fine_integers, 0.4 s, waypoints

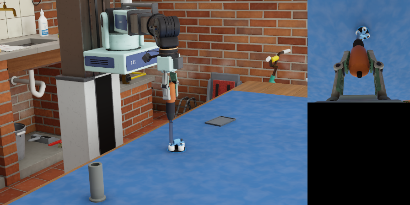R 559 -418 968, 1 1 -100, -1 100 1, 37. Base. Camera 1467 -1854 1379, -55 80 -25, 83 55 -4
55869,-41763,96786,-79,31347,215,3725,0,0,0

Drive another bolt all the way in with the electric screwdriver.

55938,-41837,96395,-78,31327,314,1977,0,0,0
